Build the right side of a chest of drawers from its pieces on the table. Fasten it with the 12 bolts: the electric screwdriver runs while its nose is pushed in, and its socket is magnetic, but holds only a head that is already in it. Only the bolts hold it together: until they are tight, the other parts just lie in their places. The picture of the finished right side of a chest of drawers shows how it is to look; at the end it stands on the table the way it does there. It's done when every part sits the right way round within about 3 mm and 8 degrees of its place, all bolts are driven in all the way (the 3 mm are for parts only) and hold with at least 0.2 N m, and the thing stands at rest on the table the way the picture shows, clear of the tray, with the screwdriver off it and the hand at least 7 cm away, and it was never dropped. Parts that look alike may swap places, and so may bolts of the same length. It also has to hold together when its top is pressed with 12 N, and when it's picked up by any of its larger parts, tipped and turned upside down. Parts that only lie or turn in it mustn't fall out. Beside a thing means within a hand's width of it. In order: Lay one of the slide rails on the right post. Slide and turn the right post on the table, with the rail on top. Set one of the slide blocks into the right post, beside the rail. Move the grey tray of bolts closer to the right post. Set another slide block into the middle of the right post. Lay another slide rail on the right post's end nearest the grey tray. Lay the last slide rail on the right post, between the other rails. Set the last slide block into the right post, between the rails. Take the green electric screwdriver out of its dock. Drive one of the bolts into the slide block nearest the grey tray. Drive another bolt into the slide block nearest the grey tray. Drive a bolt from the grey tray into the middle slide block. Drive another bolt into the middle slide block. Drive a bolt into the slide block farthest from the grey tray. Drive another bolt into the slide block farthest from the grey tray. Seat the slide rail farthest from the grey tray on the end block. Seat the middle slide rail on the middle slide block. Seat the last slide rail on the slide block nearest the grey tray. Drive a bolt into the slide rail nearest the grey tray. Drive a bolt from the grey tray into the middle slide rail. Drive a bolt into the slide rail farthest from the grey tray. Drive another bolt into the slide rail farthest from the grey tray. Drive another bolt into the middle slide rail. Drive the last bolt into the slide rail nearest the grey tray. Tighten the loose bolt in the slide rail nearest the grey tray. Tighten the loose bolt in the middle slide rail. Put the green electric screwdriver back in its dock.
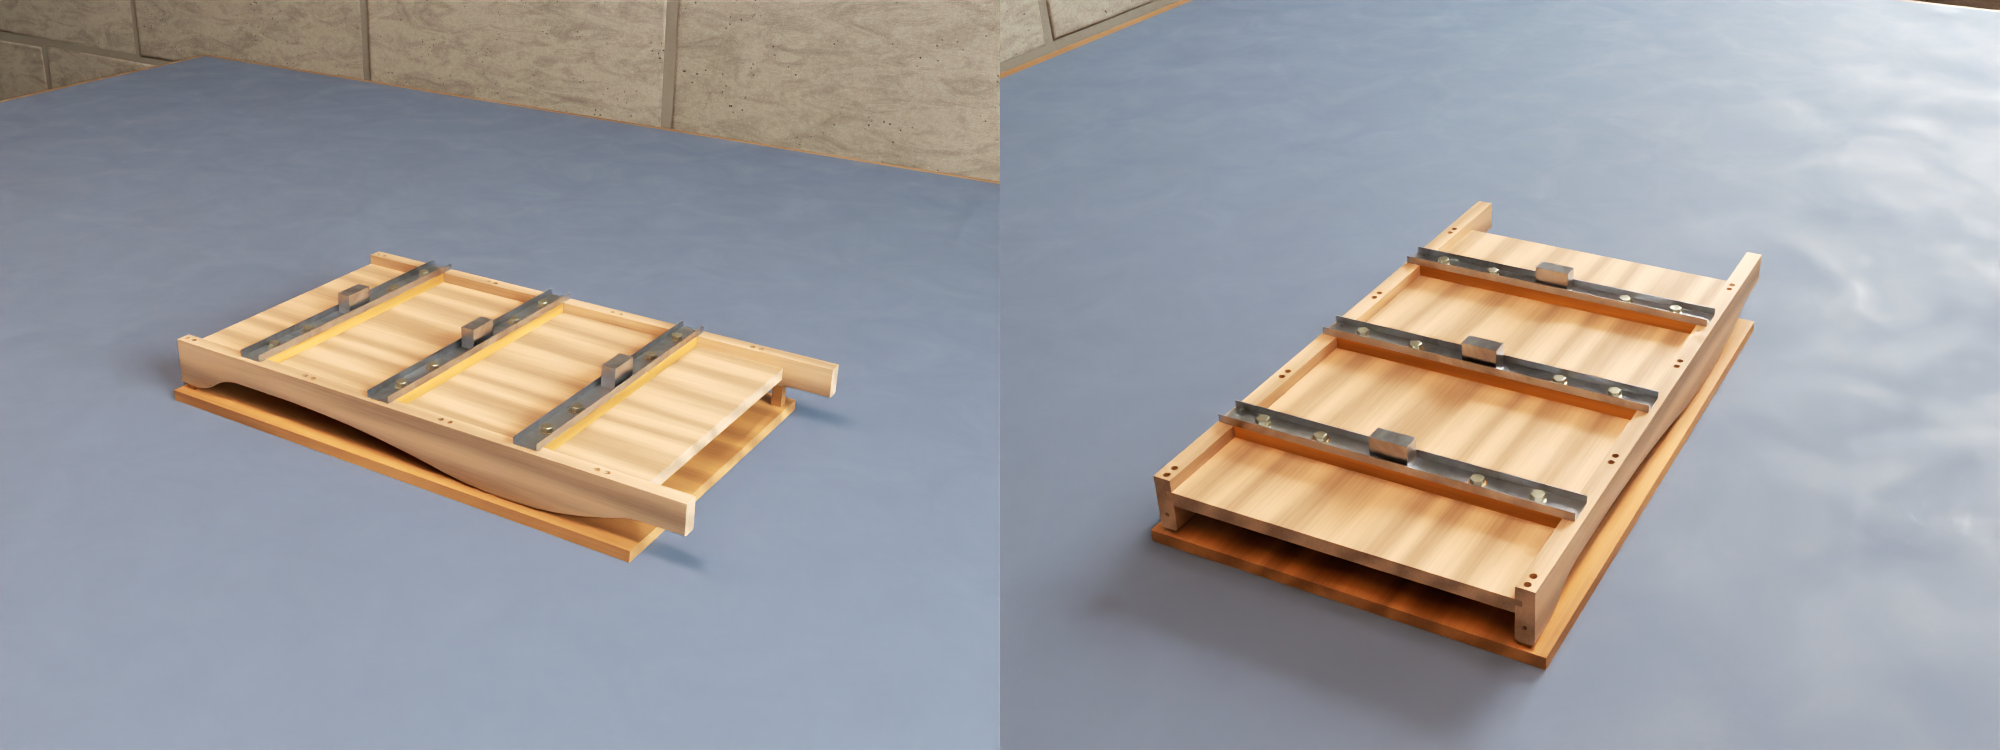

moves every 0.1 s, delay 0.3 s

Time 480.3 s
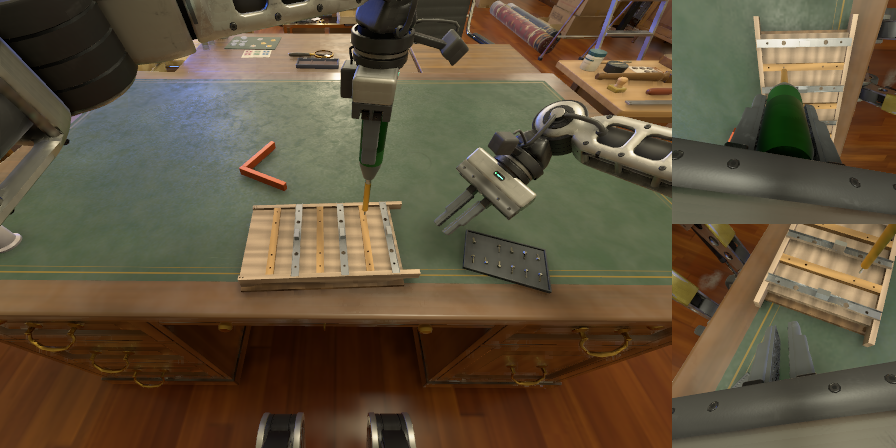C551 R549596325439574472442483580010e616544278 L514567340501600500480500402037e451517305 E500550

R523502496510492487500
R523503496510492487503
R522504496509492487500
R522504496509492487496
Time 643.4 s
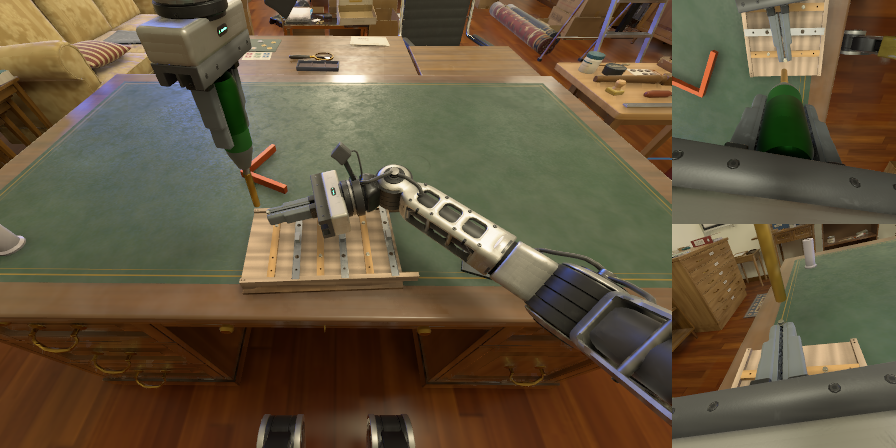C551 R472592328403516481481500598001e574581285 L468552329500600500480500402037e408514293 E500550

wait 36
L502500499
L504501499
L505503498
L506504498e503498500
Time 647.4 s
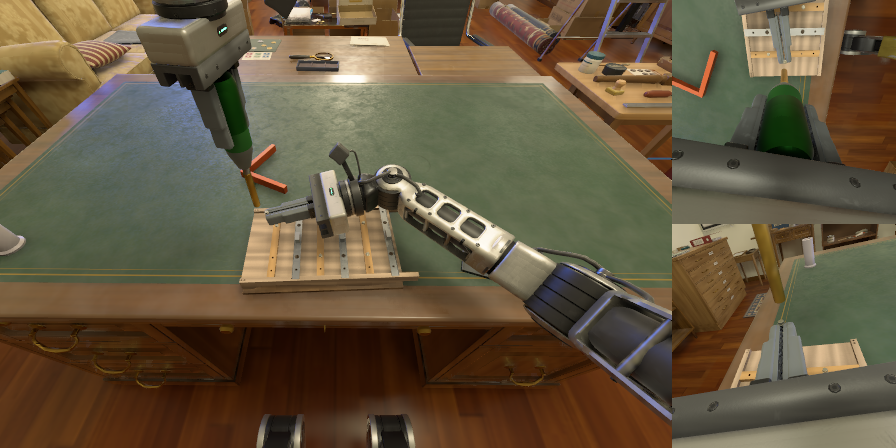C551 R472592328403516481481500598001e574581286 L468553329500600500481500402037e408514293 E500550

L506503499
L504501500
L502501500
R500499499 L500502500500498500500
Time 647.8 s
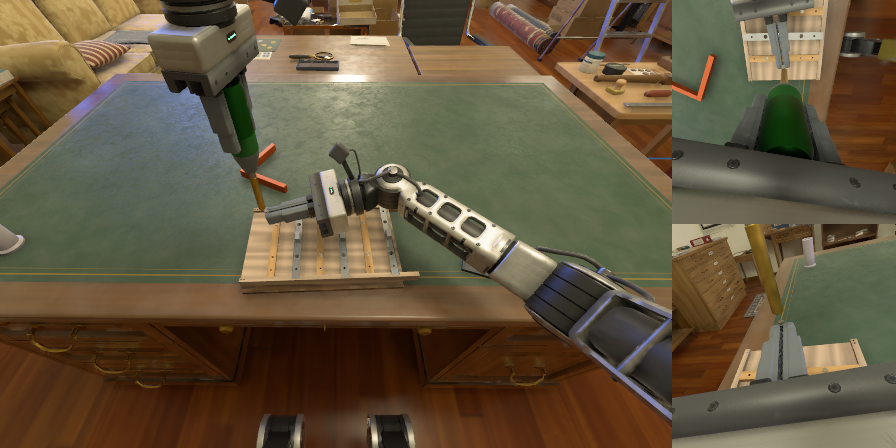C551 R472591328403516481481500598001e574581286 L471553329500600500480500402037e409513294 E500550

L500502500500491500500
L500501500500484500500
L500500500500481500500
L499500499500481500500
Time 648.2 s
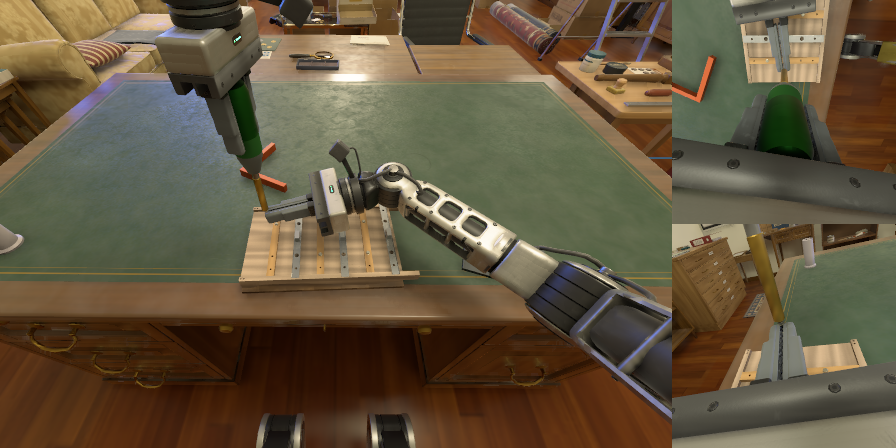C551 R472590328403516481481500598001e574581286 L471554329500600500483500401037e409513294 E500550

R500500500 L500500499500481500500
L500500499500481501500
L501499500500481501500
L500499501500481500500
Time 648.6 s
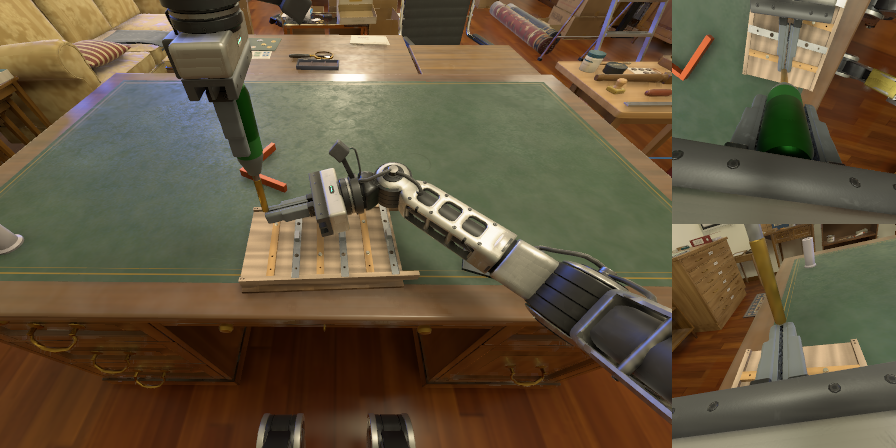C551 R472591328403516481481500598001e574581286 L471555329501600500511500401037e409513294 E500550

L499499500500481500500
L499499499501481500500
L500499498501481501500
L501499499500481501500
